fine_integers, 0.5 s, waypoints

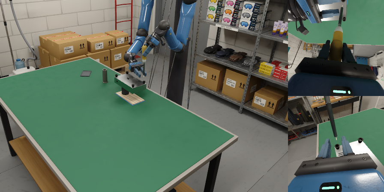R 515 212 201, 20 95 -26, 98 -20 0, 36. L 529 232 369, 57 -25 -79, 37 93 -2, 39. Base. Camera 1665 1482 965, -60 -64 -48, -75 67 3
51457,21237,20097,-15674,-12737,-12048,3649,52850,23185,36890,4612,24439,-1891,3877,0,0,0

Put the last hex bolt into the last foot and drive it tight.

51302,20592,18762,-17456,-14247,-10421,3649,52602,23361,34658,4606,24446,-1898,0,12,-3,0
